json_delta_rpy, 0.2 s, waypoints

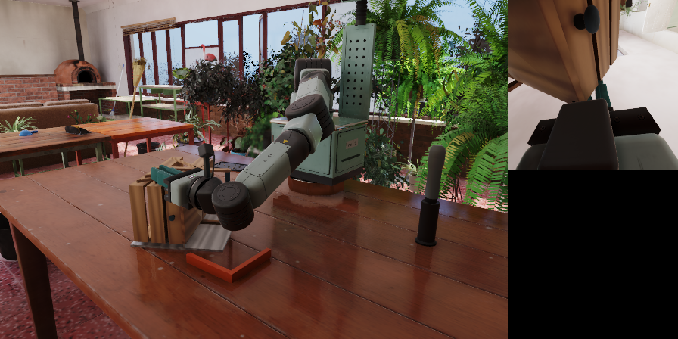R 609 -18 937, 9 -99 12, 100 8 -4, 12. Camera 1039 683 1165, -70 -66 -27, -68 73 -1

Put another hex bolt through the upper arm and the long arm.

{"arm": {"position": {"x": -1.3, "y": 0.2, "z": 23.0}}}
